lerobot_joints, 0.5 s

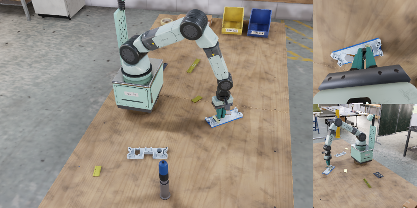R joints 13 53 11 108 -21 22 -109, 455 -66 61, -1 2 -100, -86 -52 0, 12. Camera 523 -1309 1183, -24 72 -65, 96 27 -5
{"j1.pos": 13.4, "j2.pos": 52.7, "j3.pos": 10.7, "j4.pos": 107.7, "j5.pos": -20.6, "j6.pos": 21.9, "j7.pos": -108.6, "grip.pos": 13}

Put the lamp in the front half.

{"j1.pos": 8.6, "j2.pos": 56.9, "j3.pos": 11.4, "j4.pos": 101.1, "j5.pos": -23.2, "j6.pos": 24.4, "j7.pos": -109.5, "grip.pos": 0}
